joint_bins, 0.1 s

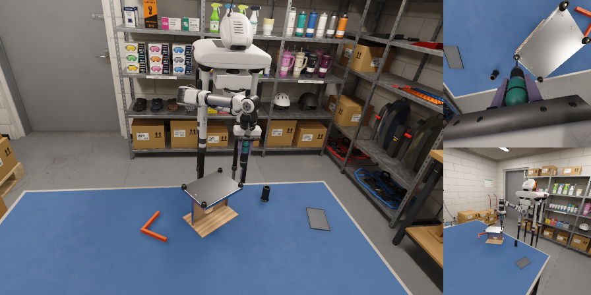R joints 59 108 -77 104 -69 98 50, 705 -27 1128, 0 0 -100, -1 -100 0, 32. Torso joints 689. Base. Camera 1636 -299 1700, -85 16 -50, 14 99 7

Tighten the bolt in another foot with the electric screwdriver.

128 128 128 128 128 128 126 3 128 128 128 128
